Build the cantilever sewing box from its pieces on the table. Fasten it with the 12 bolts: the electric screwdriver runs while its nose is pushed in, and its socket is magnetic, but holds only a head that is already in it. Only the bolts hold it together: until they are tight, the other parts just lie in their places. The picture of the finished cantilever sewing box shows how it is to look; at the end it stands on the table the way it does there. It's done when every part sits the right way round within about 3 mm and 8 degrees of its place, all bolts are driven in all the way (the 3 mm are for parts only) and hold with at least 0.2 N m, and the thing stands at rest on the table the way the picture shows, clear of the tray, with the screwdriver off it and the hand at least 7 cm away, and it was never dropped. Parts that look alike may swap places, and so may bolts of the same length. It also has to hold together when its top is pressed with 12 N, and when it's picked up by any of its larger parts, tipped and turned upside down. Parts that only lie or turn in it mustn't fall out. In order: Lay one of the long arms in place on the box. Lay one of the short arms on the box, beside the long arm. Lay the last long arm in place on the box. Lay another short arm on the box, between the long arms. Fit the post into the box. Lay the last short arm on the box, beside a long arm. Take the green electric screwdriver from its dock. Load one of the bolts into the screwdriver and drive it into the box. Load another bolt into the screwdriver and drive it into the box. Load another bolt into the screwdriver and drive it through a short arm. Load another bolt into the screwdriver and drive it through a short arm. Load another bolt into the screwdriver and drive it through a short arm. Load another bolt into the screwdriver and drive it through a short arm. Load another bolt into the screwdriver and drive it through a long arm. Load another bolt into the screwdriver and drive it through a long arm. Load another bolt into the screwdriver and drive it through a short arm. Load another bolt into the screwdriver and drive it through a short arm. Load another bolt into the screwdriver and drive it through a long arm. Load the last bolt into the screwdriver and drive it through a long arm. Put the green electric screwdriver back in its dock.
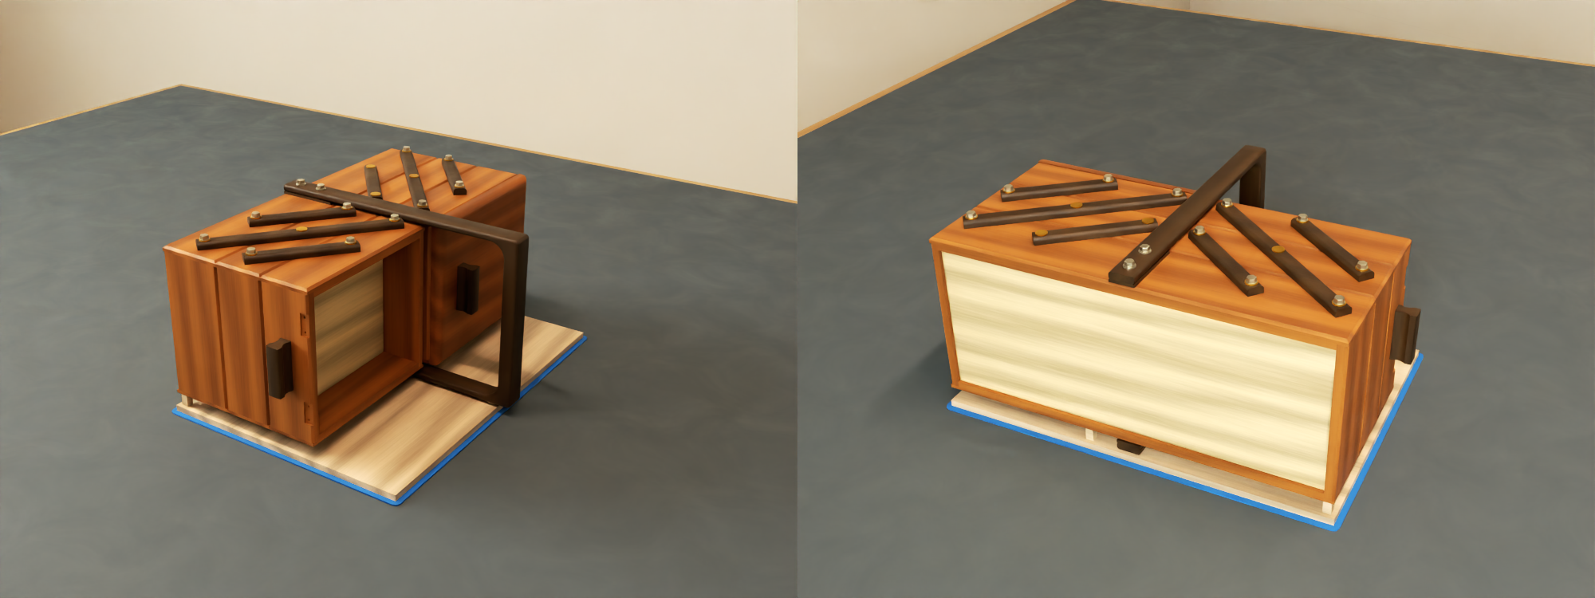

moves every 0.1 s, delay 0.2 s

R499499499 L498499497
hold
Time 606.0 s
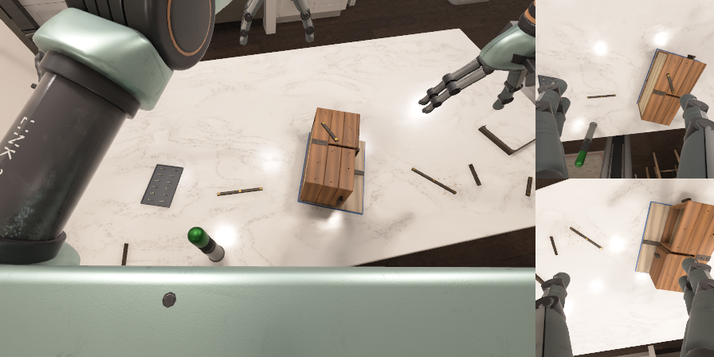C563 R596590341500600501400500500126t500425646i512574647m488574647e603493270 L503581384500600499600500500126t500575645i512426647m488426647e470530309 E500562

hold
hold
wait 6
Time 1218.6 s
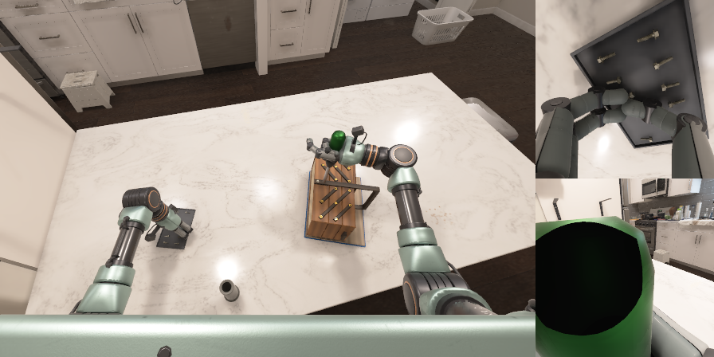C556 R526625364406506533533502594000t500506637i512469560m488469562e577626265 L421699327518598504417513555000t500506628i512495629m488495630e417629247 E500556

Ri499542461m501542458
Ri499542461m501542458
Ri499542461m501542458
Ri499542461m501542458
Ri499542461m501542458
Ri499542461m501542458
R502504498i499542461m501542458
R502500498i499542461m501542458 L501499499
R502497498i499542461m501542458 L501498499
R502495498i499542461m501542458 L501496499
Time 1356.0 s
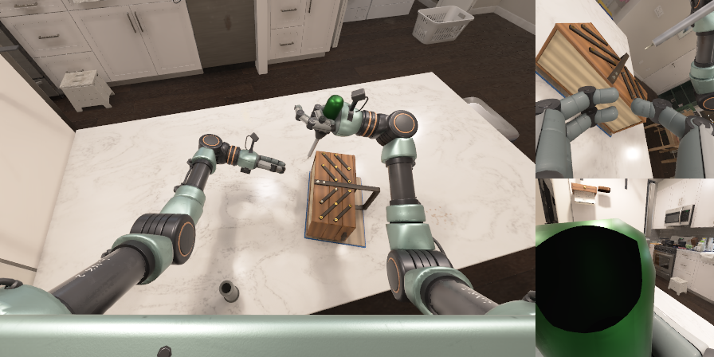C557 R516595362402491516517493598000t500506636i512469560m488469561e570622274 L509648358595528486510429430012t500515629i512486631m488486631e447613289 E500556

R538514520496506496500i498542461m502542459 L455516486502501519500i500501500m500501500
R542514520496507496500i498542461m502542459 L452515485502501520500
R541514517496507496500i498542461m502542459 L452512485502500519500t500499500
R537516514496506496500i498542461m502542459 L453511487502500519500
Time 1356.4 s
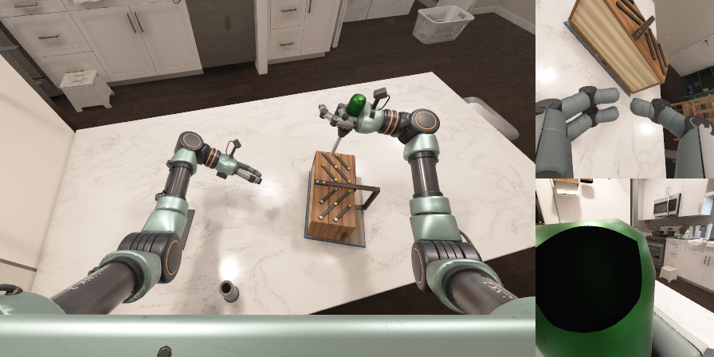C557 R533602371403496524525497597000t500506637i512469560m488469561e581618277 L489656353583554486528437428011t500514629i512487631m488487631e440619281 E500556

R529521510496505496500t500510495i498542461m502542459 L452512487503500520500i500501500m500501500
R517525506497504497500i498542461m502542459 L452512485503500519500t500497499i500503499m500503499
R506524502i498542461m502542459 L455513484502500519500t500495497i500504498m500504498
R501521500i498542461m502542459 L454514483502500520500t500494497i500505498m500505498
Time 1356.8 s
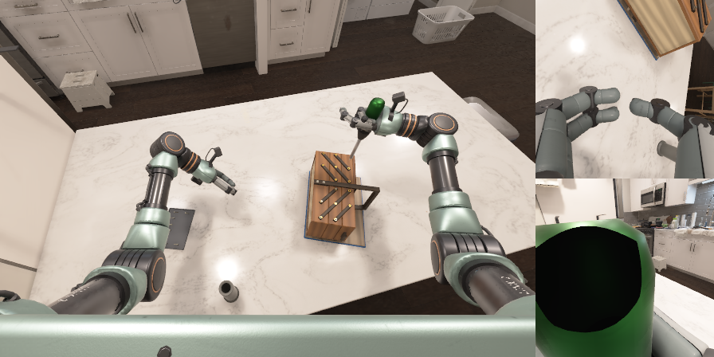C557 R547610377405501531531501595000t500506637i512469560m488469561e588613279 L471662348567574488544449426010t500514629i512487630m488487630e432623274 E500556

R499512499i498542461m502542459 L455514483502499519500t500501501i500499501m500499501
R499504498i498542461m502542459 L455513482502499520500
Ri498542461m502542459 L454513481503499521500i500498502m500498502
Ri498542461m502542459 L454514481503499522500
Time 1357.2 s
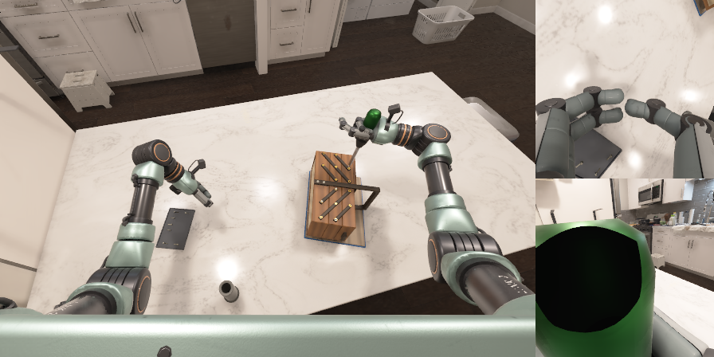C557 R549619378406502533533502594000t500506637i512469560m488469561e587613280 L449670340540591492559468425003t500510628i512490630m488490630e426626266 E500556

Ri498542461m502542459 L453515482503498522500
Ri498542461m502542459 L456516483503498522500
Ri498542461m502542459 L458517483503498523500
Rt500510494i498542461m502542459 L463516484502499521500
